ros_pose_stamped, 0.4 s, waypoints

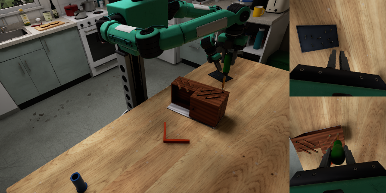R 646 34 1109, 1 0 -100, 99 14 1, 34. L 457 338 863, 42 22 -88, 84 -46 29, 11. Base. Camera 1002 -740 1544, -63 47 -61, 65 75 -10
right_pose: {position: {x: 0.6464, y: 0.0345, z: 1.1092}, orientation: {x: 0.656, y: 0.755, z: 0.000, w: 0.003}}
right_gripper: {position: 0.0340}
left_pose: {position: {x: 0.4572, y: 0.3384, z: 0.8625}, orientation: {x: 0.818, y: 0.520, z: 0.244, w: 0.023}}
left_gripper: {position: 0.0105}
base: {forward: 0.0000, left: 0.0000, turn_left: 0.000}

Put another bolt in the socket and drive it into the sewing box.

right_pose: {position: {x: 0.6460, y: 0.0346, z: 1.1101}, orientation: {x: 0.656, y: 0.755, z: 0.000, w: 0.003}}
right_gripper: {position: 0.0004}
left_pose: {position: {x: 0.4212, y: 0.4050, z: 0.8321}, orientation: {x: 0.740, y: 0.670, z: 0.061, w: 0.005}}
